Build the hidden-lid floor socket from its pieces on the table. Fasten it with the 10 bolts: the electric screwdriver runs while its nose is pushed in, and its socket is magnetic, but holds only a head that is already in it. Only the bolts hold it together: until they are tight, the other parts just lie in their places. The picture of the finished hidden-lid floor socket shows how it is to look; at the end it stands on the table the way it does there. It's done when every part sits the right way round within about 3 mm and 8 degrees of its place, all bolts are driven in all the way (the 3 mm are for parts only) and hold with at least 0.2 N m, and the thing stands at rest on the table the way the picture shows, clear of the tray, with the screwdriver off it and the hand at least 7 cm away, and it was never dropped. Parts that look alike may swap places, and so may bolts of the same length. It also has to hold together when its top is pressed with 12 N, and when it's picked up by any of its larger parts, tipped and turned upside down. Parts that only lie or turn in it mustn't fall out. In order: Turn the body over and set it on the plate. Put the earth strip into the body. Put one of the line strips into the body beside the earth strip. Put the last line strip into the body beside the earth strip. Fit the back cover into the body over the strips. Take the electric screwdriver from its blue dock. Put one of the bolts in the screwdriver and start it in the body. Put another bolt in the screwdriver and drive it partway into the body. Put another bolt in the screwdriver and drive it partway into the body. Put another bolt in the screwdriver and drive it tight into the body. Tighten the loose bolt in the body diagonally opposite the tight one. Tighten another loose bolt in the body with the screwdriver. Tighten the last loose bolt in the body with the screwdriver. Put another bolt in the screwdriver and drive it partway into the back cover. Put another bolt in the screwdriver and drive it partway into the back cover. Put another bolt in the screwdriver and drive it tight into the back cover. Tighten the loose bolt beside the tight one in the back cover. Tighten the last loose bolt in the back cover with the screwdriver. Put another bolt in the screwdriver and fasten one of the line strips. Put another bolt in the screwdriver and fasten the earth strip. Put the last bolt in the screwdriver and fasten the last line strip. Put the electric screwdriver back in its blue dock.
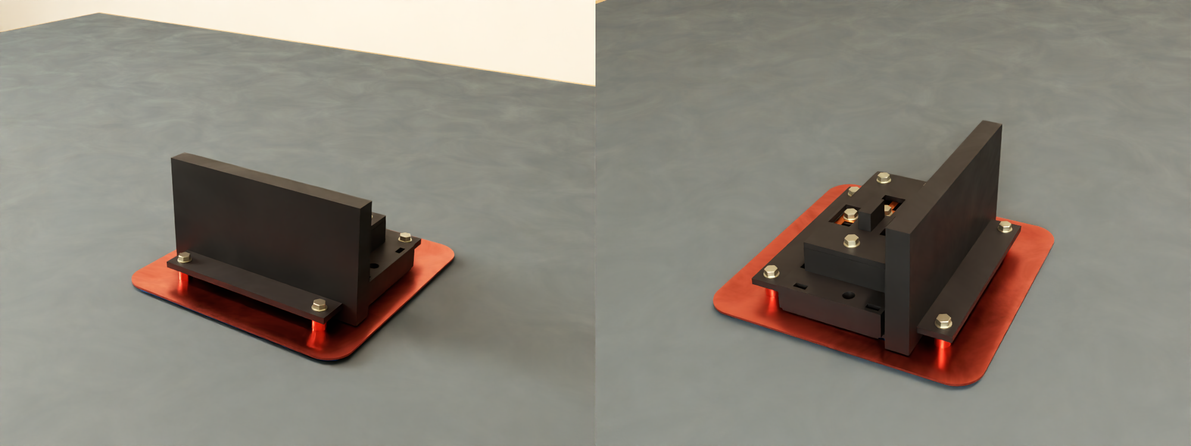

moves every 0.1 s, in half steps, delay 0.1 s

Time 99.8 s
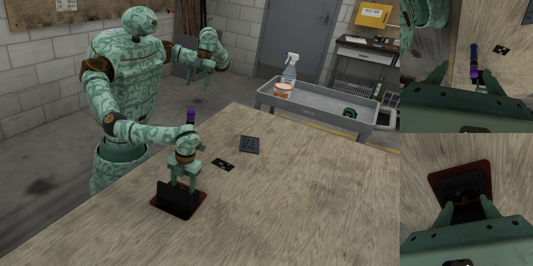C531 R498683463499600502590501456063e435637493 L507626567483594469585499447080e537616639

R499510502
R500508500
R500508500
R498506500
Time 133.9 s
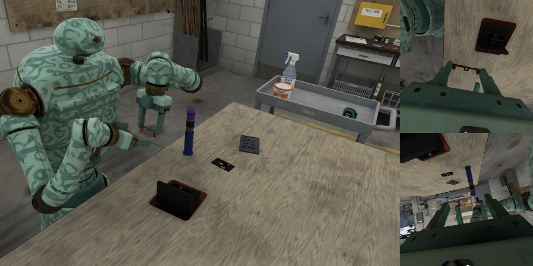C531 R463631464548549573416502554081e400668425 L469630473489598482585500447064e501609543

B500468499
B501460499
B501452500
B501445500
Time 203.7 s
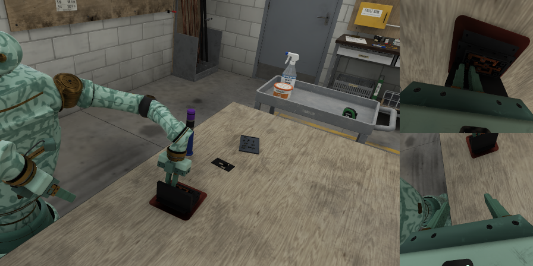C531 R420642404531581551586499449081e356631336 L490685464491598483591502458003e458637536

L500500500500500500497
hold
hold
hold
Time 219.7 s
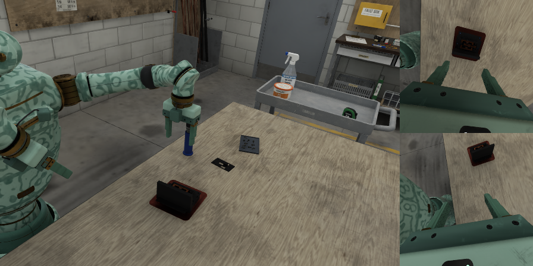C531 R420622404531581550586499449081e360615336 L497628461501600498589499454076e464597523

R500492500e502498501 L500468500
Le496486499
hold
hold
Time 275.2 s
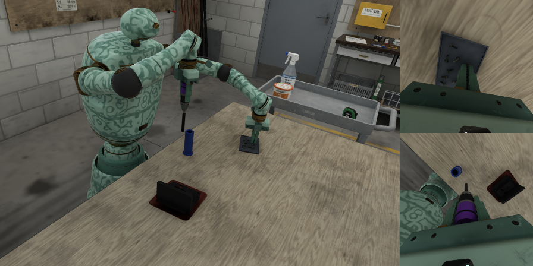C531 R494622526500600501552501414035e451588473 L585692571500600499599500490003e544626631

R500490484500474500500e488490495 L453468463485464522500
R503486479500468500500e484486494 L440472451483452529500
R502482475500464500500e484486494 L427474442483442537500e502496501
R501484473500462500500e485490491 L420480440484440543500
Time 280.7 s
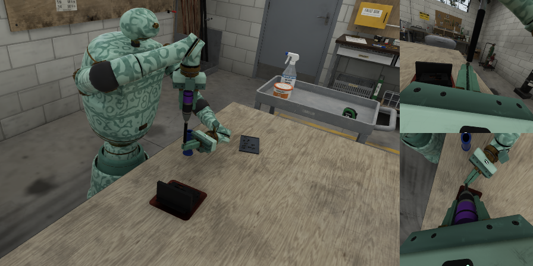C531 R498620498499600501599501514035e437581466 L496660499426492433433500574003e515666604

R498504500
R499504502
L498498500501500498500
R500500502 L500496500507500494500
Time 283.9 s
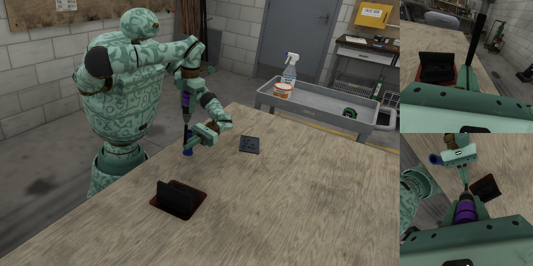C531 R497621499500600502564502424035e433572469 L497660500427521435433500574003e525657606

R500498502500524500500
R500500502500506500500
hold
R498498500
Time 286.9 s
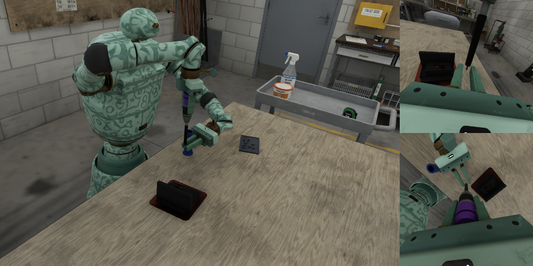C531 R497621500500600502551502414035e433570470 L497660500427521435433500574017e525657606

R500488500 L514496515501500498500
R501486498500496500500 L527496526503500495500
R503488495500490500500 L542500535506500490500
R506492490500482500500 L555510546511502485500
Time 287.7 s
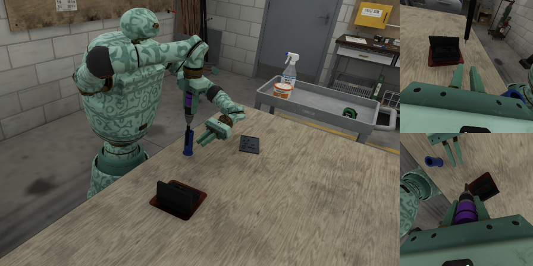C531 R500620495499600501569502427035e435573469 L514664514432541439434503575017e533650616

R517532461500442500500 L583530565524504465500
R519534462498442500500 L581532566524506465500
R521534462500442500500 L583532567524506465500
R519534462500442500500 L583530565524506465500
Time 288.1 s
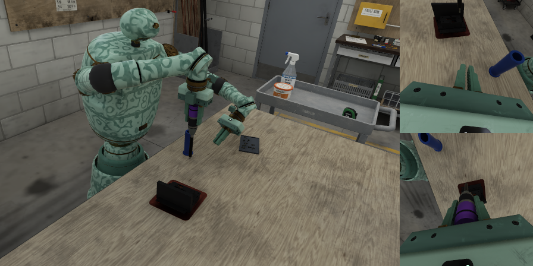C531 R504628486499600501592502462035e438583465 L532671528444566450438506578007e539641623

R519532462500444498500 L582528563524506465500
R522532463500444498500 L583528565524508465500
R520534464500442498500 L583526565524508467500
R518536464498444500500 L582526563527508468500
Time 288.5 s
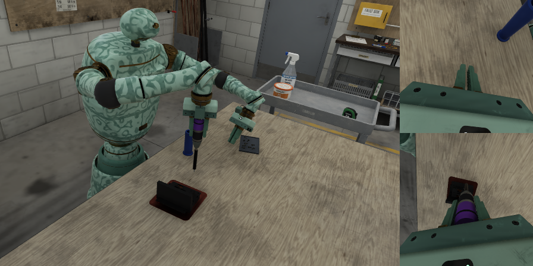C531 R509636476499600501600501504035e441594464 L551678543462586466444508582007e542634626

R515534469498450500500 L581524566526508466500
R512536474500458498500 L582522568526508466500
R508532482500468498500 L579520566525508469500
R505528486500480500500 L571520560524506471500
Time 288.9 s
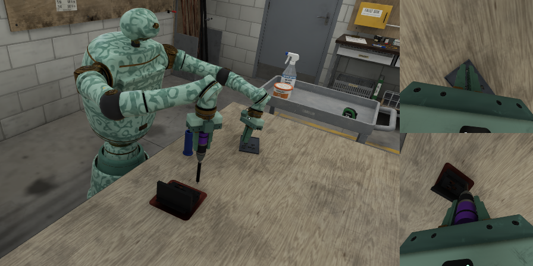C531 R513643470498600500593502538035e444604463 L567683556480596483449505586007e543629627

R504520493500488500500 L558516547519506477500
R501510498 L536510528511504487500
R498502500 L518506514506502492500
R497500503 L510502508
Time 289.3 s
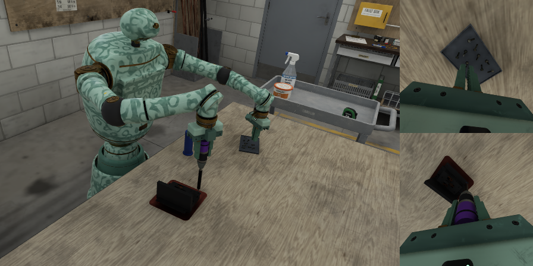C531 R515649467498600500586501551035e444608464 L582687568497600499454499589007e543629627

R499500502 L505502505501500498500
R498500500 L503500503501500498500
L500500502501500498500
hold
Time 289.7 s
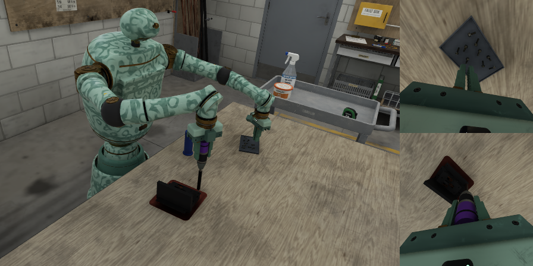C531 R515650467499600500586501550035e444609463 L584687569499600501454499589007e543629627

hold
hold
hold
hold
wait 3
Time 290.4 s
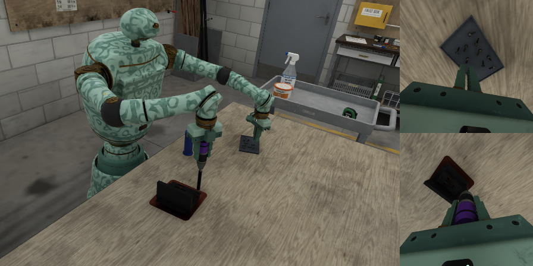C531 R514650467499600500586501550035e444609463 L584687569500600502454499589007e543629627

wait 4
R500500500
R500502500
R500504500
R498502500
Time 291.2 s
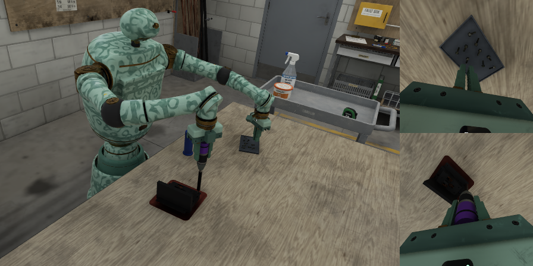C531 R515651466499600500586501550035e444609463 L584687569500600502454499589007e543629627

R498502500
R498502500
hold
hold
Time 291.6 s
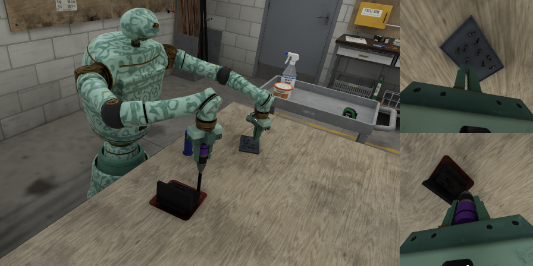C531 R515652466499600500586501550035e444610463 L584687569500600502454499589007e543629627

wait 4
R498498500
R500500502
R500504502498500500500
R500504502
R500504500
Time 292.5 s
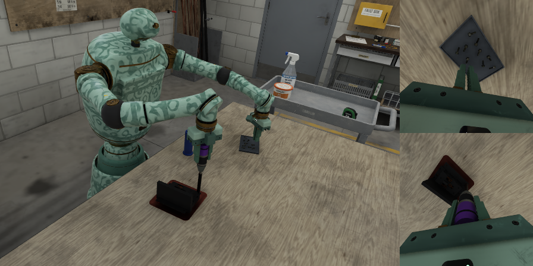C531 R515653467498600500586501550035e444610463 L584687569500600502454499589007e543629627

R498504500
R498504500
R500506500
R500508500
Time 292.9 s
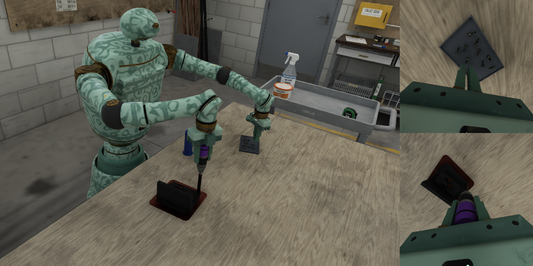C531 R515654467499600500586501550035e444611463 L584687569500600502454499589007e543629627

hold
R498506500
hold
hold
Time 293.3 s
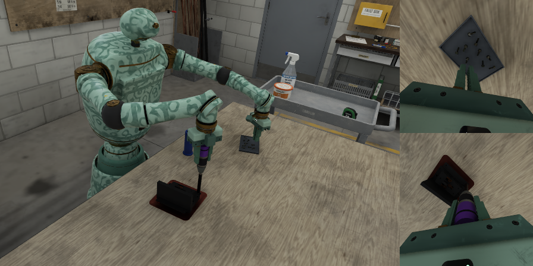C531 R515654467498600500586501550035e444611464 L584687569500600502454499589007e543629627

hold
hold
hold
hold
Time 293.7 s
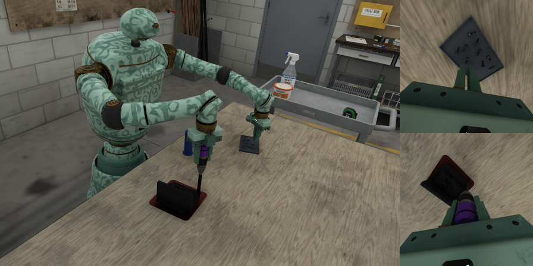C531 R515655467498600500586501550035e444611463 L584687569500600502454499589007e543629626

hold
hold
hold
hold
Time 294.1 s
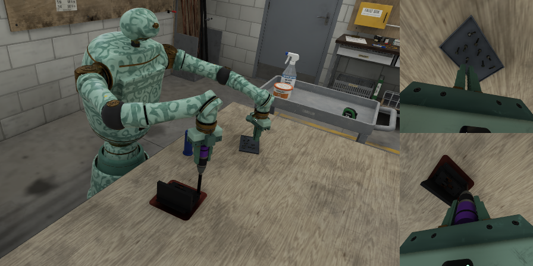C531 R515655467498600500586501550035e444611463 L584687569500600502454499589007e543629627

hold
hold
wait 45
L500502500
R498500500 L498508499500502500500
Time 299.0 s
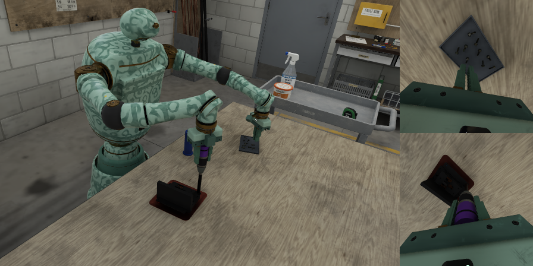C531 R515655467498600500586501550035e444611463 L584687569500600502454499589007e543629627

R498494500 L498514499
R496484499 L498518499500504500500
R496468499 L498518499
R496446501 L498516500
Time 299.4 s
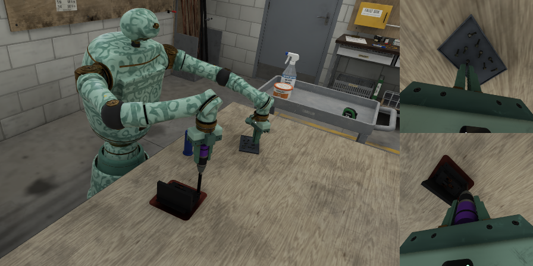C531 R515653466499600500586501550035e444611463 L584691569500600502456498590007e543630626

R499434502 L499514502
R500430502 L500512502
R502432501 L500508502
R500442502 L498504500
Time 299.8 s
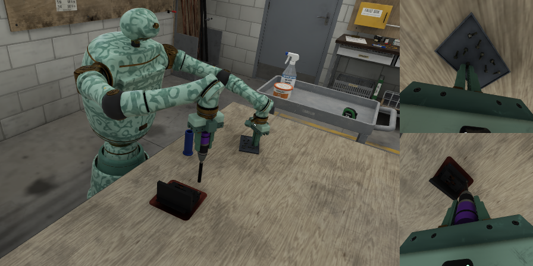C531 R515641467498600500586502550035e445603464 L584694569500600502456499590007e542632625

R499462502 L496502501
R500480502
hold
hold
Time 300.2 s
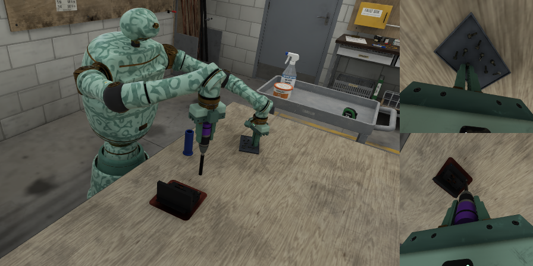C531 R515633467498600500586502550035e446597466 L584694569500600502456499590007e542632625

L498500500500500500493
hold
hold
hold
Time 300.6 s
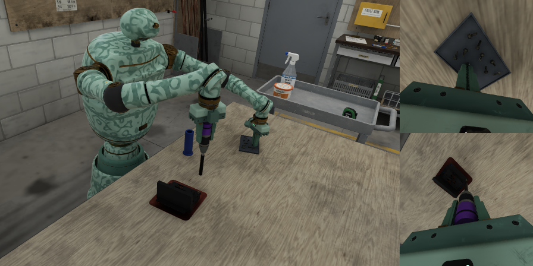C531 R515633467498600500586502550035e446597466 L584694569500600502456499590003e542632626

R498496500
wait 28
R497494505 L500494502
R494492508 L498488500
R491488513 L490476494497500503500
R489484519 L478470485492498508500
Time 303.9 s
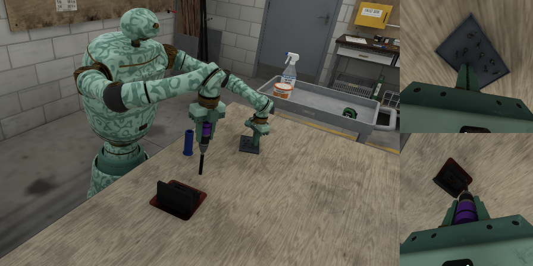C531 R515633467498600500586502550035e446597466 L584694569500600502456499590003e542632626

R485478529 L460466471486496516500
R482476534 L443468457479496524500
R478472537 L427470442475494531500
R477470539 L418474437470492537500
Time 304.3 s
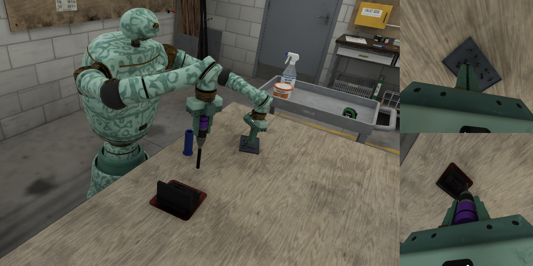C531 R512629473499600499586502550035e444594465 L576687563490599492454503589003e543630627

R476468543 L413474434469492539500
R477468545 L411472436469492539500
R475466546 L410470432469492541500
R475466546 L410470432469492541500
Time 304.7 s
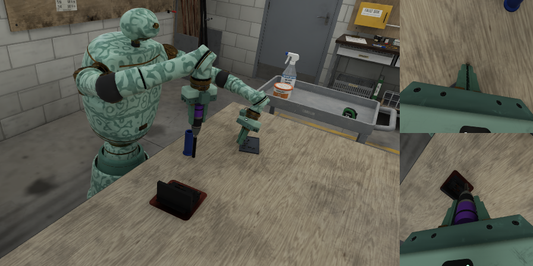C531 R508624480499600500586501550035e441588465 L560683550468591472448508585003e542634627

R475466546 L410472432469494541500
R479466545 L415472435469494541500
R480470542 L415472435470494543500
R481476538 L418470437472494542500
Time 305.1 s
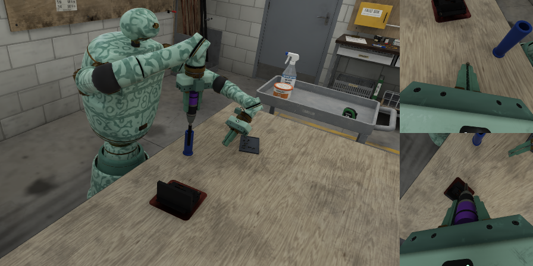C531 R502617490498600500586502550035e439582467 L541677535446569452441510580003e539642625

R483482531 L418470437472496542500
R486490526 L418468439472496542500
R490500519 L420468440472496542500
R493508514 L423466441473498540500
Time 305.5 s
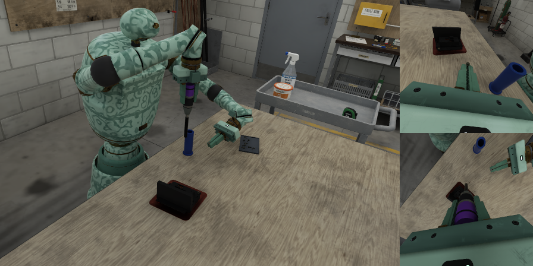C531 R499613498498600500586502550035e438578468 L521669520430534438435506576003e532653620

R496512507 L423470441475498538500e442556453
R497514503 L428474444477498533500e431556450
R498514500 L438478452486498524500
R498510500 L448484460492500517500
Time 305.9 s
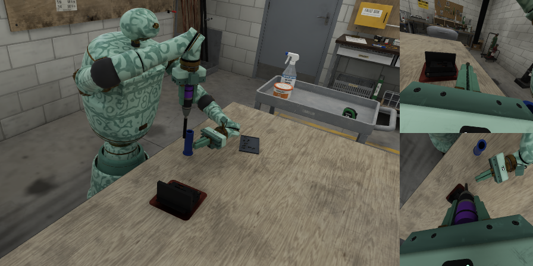C531 R498616500498600500586502550035e438579468 L505663507425501433433502575003e520664610

R499506502 L467490476496500507500
R499502502 L483496490
R499500502 L493498496
L493498496
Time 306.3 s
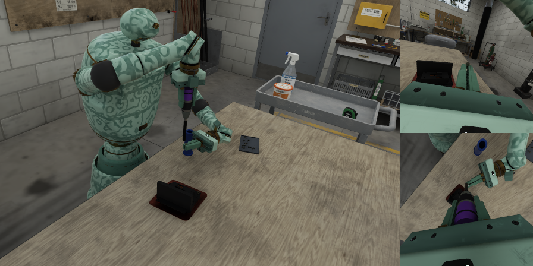C531 R498618500498600500586502550035e438581467 L497661500426493433433500574003e515667605

hold
R499498502 L498498499
hold
hold
